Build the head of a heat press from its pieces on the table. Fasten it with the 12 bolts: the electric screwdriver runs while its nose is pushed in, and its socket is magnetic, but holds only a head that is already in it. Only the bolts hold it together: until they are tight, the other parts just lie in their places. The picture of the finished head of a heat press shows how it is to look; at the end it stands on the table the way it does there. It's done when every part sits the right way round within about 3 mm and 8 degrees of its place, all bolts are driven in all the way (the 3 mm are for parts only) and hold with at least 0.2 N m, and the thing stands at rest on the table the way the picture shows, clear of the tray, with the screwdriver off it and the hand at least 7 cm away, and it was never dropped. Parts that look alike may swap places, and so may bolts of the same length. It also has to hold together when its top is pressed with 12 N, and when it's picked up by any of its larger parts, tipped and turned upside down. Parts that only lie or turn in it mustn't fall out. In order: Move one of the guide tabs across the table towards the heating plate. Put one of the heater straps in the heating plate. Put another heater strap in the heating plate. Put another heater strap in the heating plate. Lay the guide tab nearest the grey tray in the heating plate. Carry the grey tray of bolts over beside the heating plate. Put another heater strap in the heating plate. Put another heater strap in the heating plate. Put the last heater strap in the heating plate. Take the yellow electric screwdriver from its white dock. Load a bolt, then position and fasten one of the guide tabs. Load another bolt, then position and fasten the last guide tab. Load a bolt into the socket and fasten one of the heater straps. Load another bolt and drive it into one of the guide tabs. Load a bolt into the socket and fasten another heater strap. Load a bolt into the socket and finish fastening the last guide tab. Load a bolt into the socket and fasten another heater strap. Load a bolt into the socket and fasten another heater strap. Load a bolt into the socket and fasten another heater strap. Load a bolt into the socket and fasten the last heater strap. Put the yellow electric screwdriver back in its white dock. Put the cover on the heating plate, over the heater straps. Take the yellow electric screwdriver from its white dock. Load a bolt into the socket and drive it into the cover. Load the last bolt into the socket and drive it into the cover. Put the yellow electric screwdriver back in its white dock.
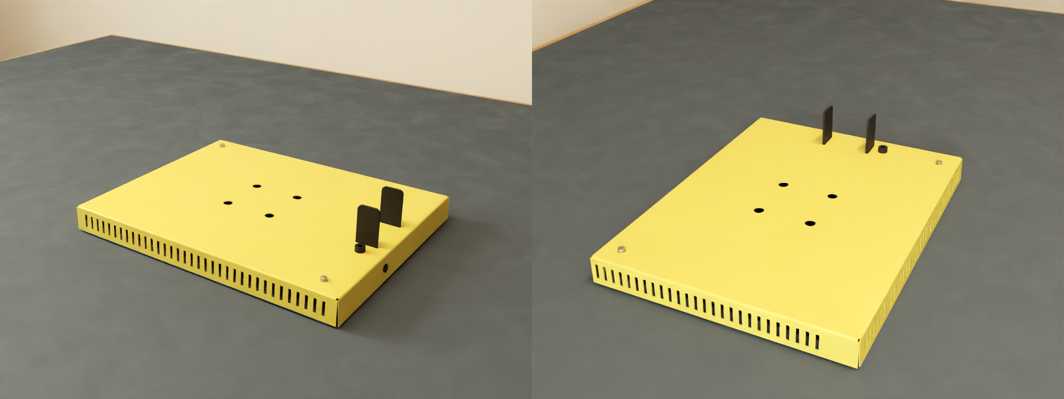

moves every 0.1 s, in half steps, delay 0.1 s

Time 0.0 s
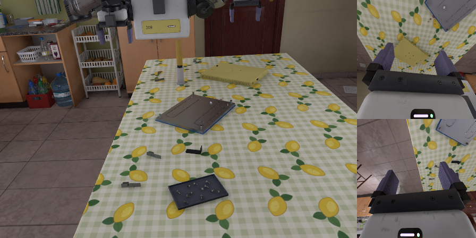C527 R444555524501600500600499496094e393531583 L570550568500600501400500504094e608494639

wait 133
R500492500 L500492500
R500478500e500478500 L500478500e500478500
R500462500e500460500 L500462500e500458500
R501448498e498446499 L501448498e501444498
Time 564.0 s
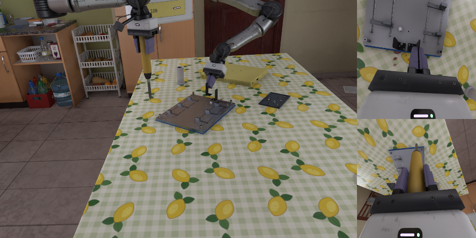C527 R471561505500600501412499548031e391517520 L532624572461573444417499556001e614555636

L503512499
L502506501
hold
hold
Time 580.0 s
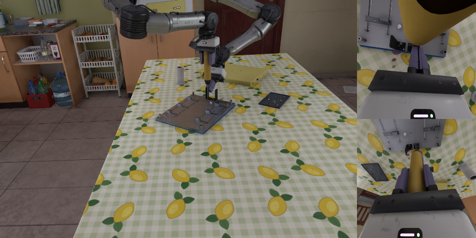C527 R530593566500600501412500548031e462537521 L532628572462573444417500556001e612558636

hold
hold
L499502497
R497508501
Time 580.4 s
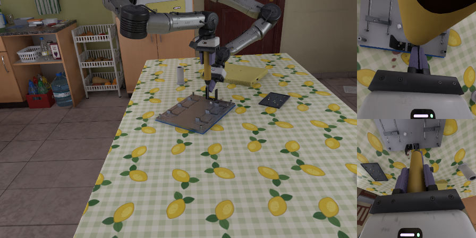C527 R530593566500600501412500548031e462537521 L532628572462573444417500556001e612558636

R497510501
hold
hold
hold
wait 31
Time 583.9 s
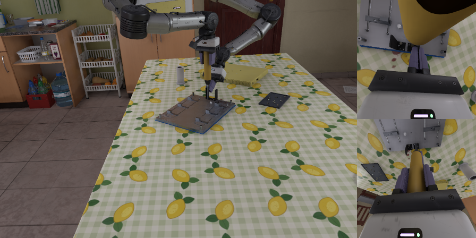C527 R530593566500600501412500548031e462537521 L532628572461573444417500556001e612558636

hold
hold
hold
hold
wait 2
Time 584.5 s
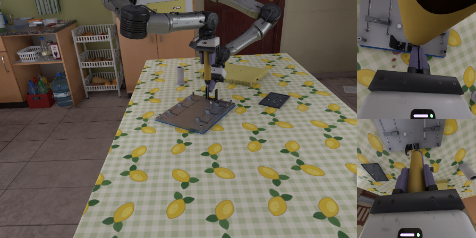C527 R530593566500600501412500548031e462537521 L532628572461573444417500556001e612558636

hold
hold
hold
hold
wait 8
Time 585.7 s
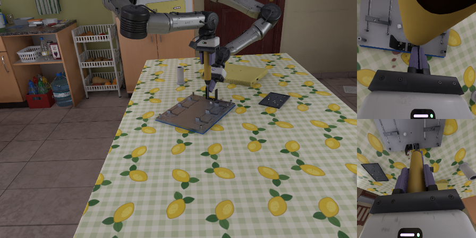C527 R530593566500600501412500548031e462537521 L532628572461573444417500556001e612558636

hold
hold
hold
hold
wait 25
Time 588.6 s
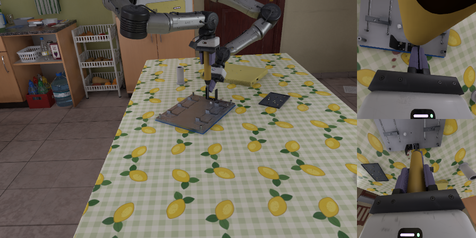C527 R530593566500600501412500548031e462537521 L532628572461573444417500556001e612558636

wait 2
L499502497500500500514
L499502497500500500510
R497510498
hold
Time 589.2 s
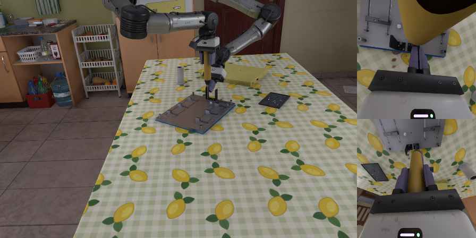C527 R530593566500600501412500548031e462537521 L532628572461573444418500557001e613558636

hold
R497510501
hold
L500498504
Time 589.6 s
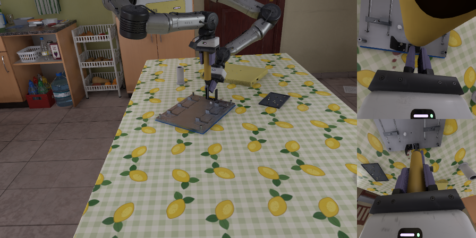C527 R530593566500600501412500548031e462537521 L532628571461573444417500556011e612558635

L502492508
R497506501 L510484515
R497500501 L515474521
R497484498 L522474518500502496500
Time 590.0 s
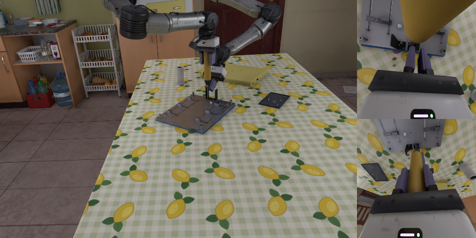C527 R530593566501600501412500548031e462537521 L533626573461573444417500556011e613557637

R497466498 L527480509500506488513
R496450495 L540490492500512477500
R499440495 L557498476501520463500e507436453
R502446489500502500500 L578504463502528450500
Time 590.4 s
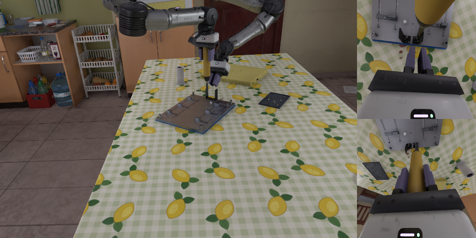C527 R529587566500600501412499548031e462534520 L539622575465576446420507560011e617549638

R504458486 L594508456506536440500e497422435
R504470474500504500500 L604510455512540435500e495440450
R506474459500506500500 L608508458514544434500e493458465
R511468436500508500500 L609508459520546435500e492474471
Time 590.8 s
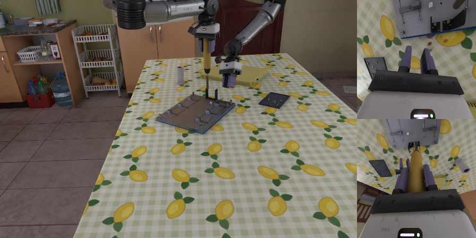C527 R530578562500600501413499550031e461528519 L557623567487588454445532577024e617535626

R516460416498510499500 L609508456526548438500e490488473
R517456405498510499500 L608506453531548441500e486498468
R519454404498512499500 L607504450534548444500e482502464
R519456404500512500500e490468497 L598506454534544451500e477506460
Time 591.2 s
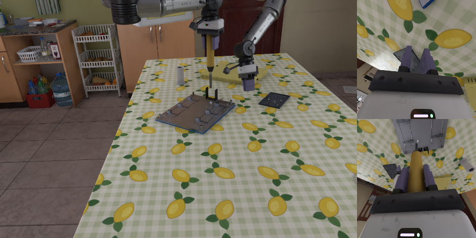C527 R532571547500600501417499555031e457524517 L580625557515594470490531594024e615531621

R519458404500512500500 L587510461534538460500e478512463
R517460414498510499500 L567516470528530470500
R515468429498510499500 L546524479521522477500e479520473
R511474451 L526522488513512487500
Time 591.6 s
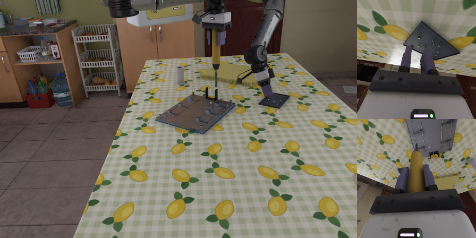C527 R536563529500600501421499561031e456519517 L597626550535592484521509597024e611533613

R507484469500504500500 L511520497e493526500
R504492486 L502512501501502498500
L501506503
R501498498
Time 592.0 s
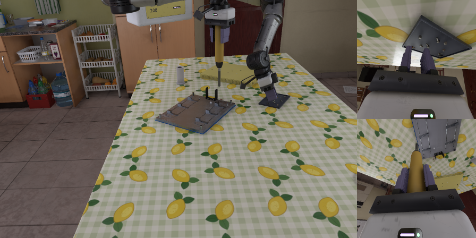C527 R538558520500600501424499565031e457516517 L602630548541590488529499596024e609537611

hold
hold
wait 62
L500500500500500500485
L500504500
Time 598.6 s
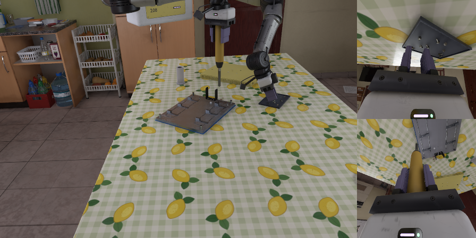C527 R538558519500600501424500565031e457516517 L601631548541590488529499596024e609537611

L500508500
L500508500
L500508500
L502510501
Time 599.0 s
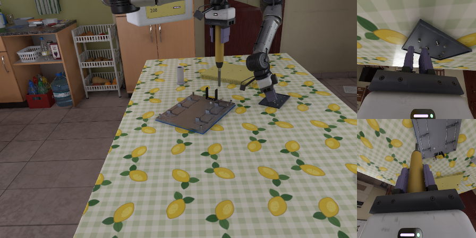C527 R538559519500600501424500565031e457516517 L601632548541590488529499596012e608538611

L500510500
L500510500
L500510500
L500508500
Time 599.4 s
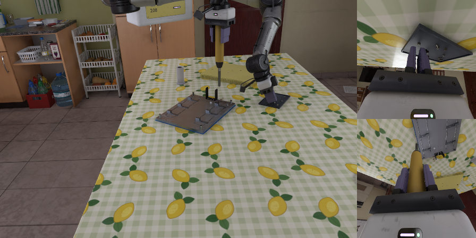C527 R538558519500600501424500565031e457516517 L601634548541590488530499596008e608539611

L501508498
L501506498
L500504500
L500502500
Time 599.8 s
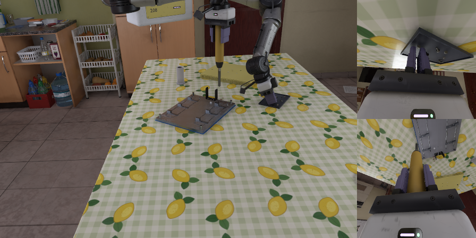C527 R538558519500600501424500565031e457516517 L602636548541590488529499596008e607540611

L500502500
L500502500500500500492
hold
hold
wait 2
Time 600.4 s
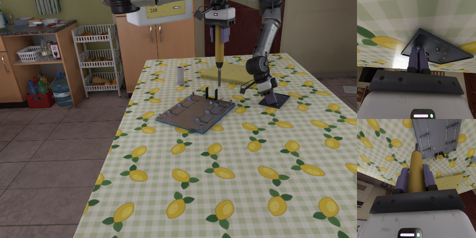C527 R538558519500600501424500565031e457516517 L601636548541590488530500596002e607540611

hold
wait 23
L500498500
L500492500
L500482500
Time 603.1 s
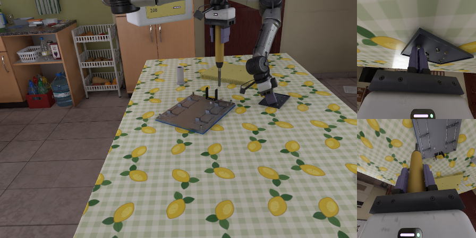C527 R538558519500600501424500565031e457516517 L601636548541590488529500596002e607540611

R503498499 L499472497499500502500
R504496500 L491472492498496511500
R508496502 L480478490496494521500
R520494510 L465480484492490537500
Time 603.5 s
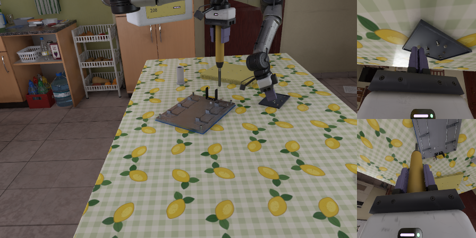C527 R538558519500600501424500565031e457516517 L601631547539591488529501596002e609538612

R536494517 L452478478491486550500
R559490531 L442472472492480563500
R573488537 L434468470493478573500
R576494541 L429464471496476577500
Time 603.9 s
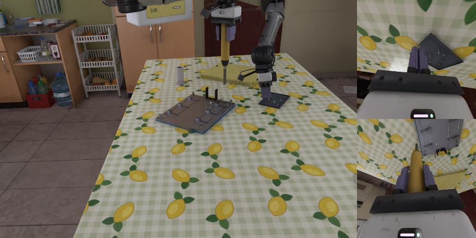C527 R545558523500600501424499565031e464516520 L591626543508599485516514598002e611538616

R569502540e569494537 L428462473499476579500
R552514529 L427462470506478579500
R535520516 L430462469510482576500
R517520506 L440464471511486567500
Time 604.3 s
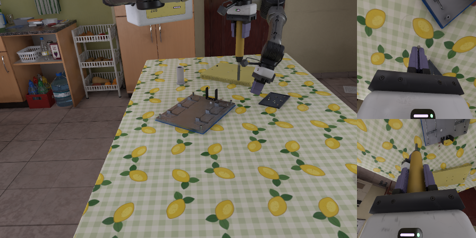C527 R559558531500600501424499565031e478515527 L576619538457589482490515598002e611545619

R506514501 L452472478509490555500
R502508501 L469480486508494537500
R500502500 L479488492506496525500e489514491
L490494497
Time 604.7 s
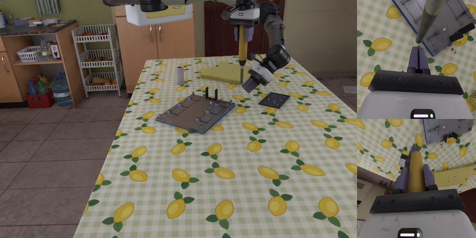C527 R562562532500600501424500565031e481517529 L566613533427567483479502598002e606553617

L498498499
L500498500500500500500
hold
hold
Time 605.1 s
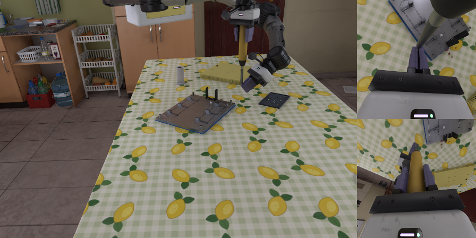C527 R562562532500600501424500565031e481517529 L565612532424563483478500598002e606554617

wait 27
R500500500
R502502501
R500504500
R500504500
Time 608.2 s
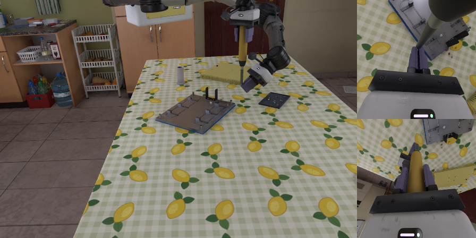C527 R562562532500600501424500565031e481518529 L565612532424563483478500598002e606554617

hold
R500502500
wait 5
L501498498
hold
hold
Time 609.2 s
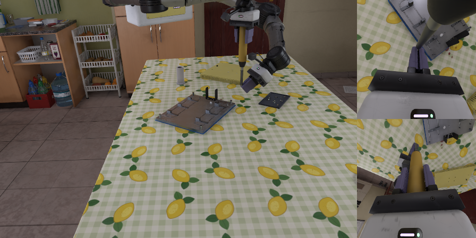C527 R562563532500600501424500565031e481518529 L565612532424563483478500598002e606554617

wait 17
R501500503
R501498505
R500498500
R495498492
R498500492
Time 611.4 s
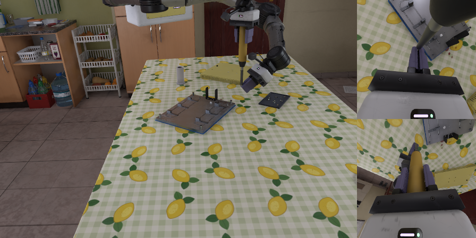C527 R562563532500600500424500565031e481518529 L565612532424563483478500598002e606554617

R506500501
hold
R503498502
R497498498501492498500
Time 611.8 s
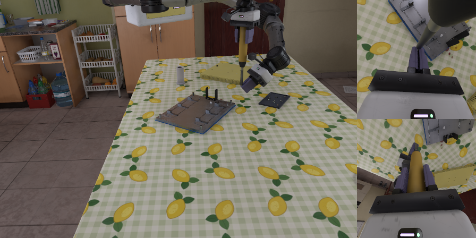C527 R562563532499600500424499565031e481518529 L565612532424563483478500598002e606554617

R495498497500482500500
R498498499500476500500
R500498500500474500500
R500498500500472500500
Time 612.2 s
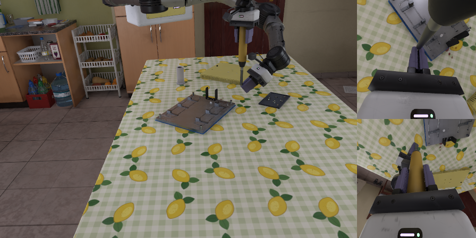C527 R562563532500600501417499556031e481518529 L565612532424563483478500598002e606554617

R500500500500472500500e500494500
R500498500500474500500
R498498499500474500500
R498498499500474500500
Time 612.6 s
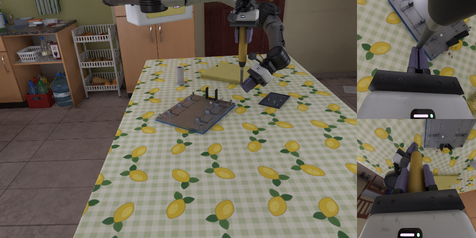C527 R562563532500600501408500539031e480518529 L565612532424563483478500598002e605553617

R498498499500474500500
R500498500499472502500
R502498501499472502500
R502496501499474502500
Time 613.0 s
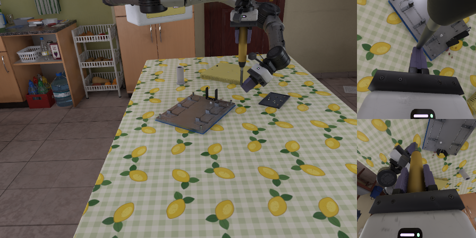C527 R562563532500600501402500520031e480518529 L565612532424563483478500598000e605554617

R500496500500474500500
R498496499500474500500
R498496499500474500500
R500498500500474500500
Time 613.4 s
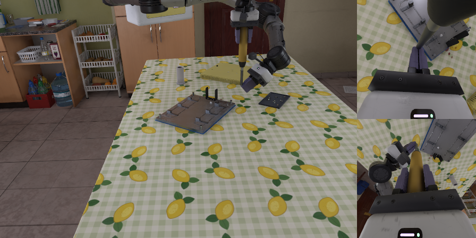C527 R562563532500600500400500501031e480518529 L565612532424563483478500598001e605554617

R501498498500472500500
R501498498500472500500
R500496500500474500500
R500496500500482500500e500492500
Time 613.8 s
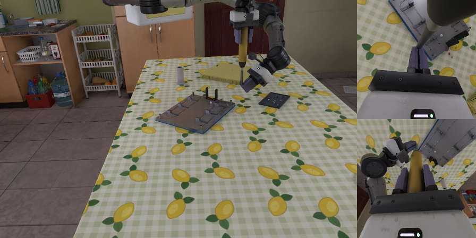C527 R562563532500600501401500483031e480519529 L565612532424563483478500598002e605554617

hold
R500496500500498500500
R500498500
hold
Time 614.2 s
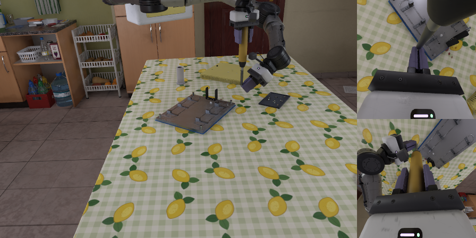C527 R562563531500600500404500473031e480518529 L565612532424563483478500598002e605553617

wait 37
L500502500500500500514
L500502500500500500509
hold
hold
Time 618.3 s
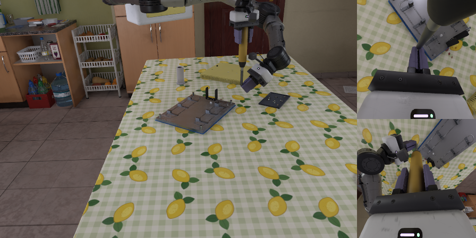C527 R562563532500600501404500473031e480518529 L565612532424563483478500598002e605553617

hold
hold
R500496500
R500492500
R500484500 L504498500
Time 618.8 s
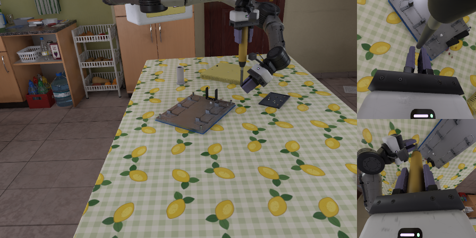C527 R562563532500600500404500473031e480518529 L565612532424563483478500598011e605553617

R500476500 L513496501
R497478501 L521494504501500498500
R492490505 L526496507501500494500
R481510512 L530504516502500485513
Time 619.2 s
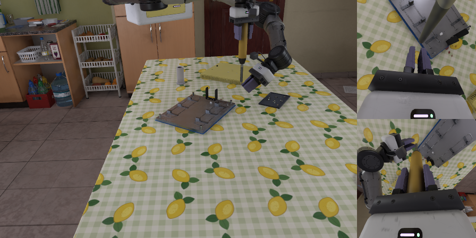C527 R562560532500600500404500473031e480516528 L567611533424563483478499598011e606553617

R466534521 L536514526503502472500
R454554530 L546522540506502459500
R443568536 L561528551508502444500e531444521
R442572535 L571534560512502435500
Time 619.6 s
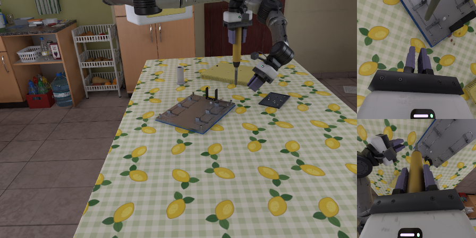C527 R555566536500600500404500473031e474520525 L575614538437577486479501598013e610548621

R448570532 L578534561513504428500
R458564524 L578536564514504427500
R469558516 L577530565514506427500e511454497
R481548507e488522497 L573526561514504431500
